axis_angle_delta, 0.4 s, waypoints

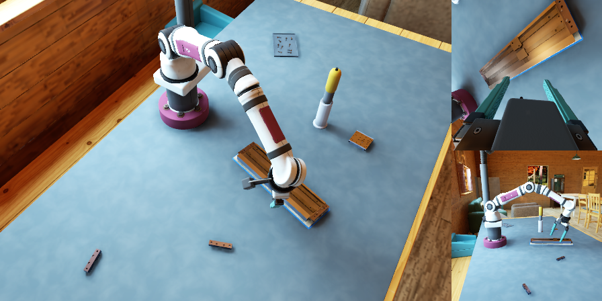R 424 -154 70, -22 30 -93, 54 -76 -38, 74. Camera 606 -670 946, -33 51 -80, 84 55 0

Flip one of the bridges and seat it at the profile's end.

position: -0.9 -2.7 -0.7; rotation: -0.73 0.41 -0.54 26.9
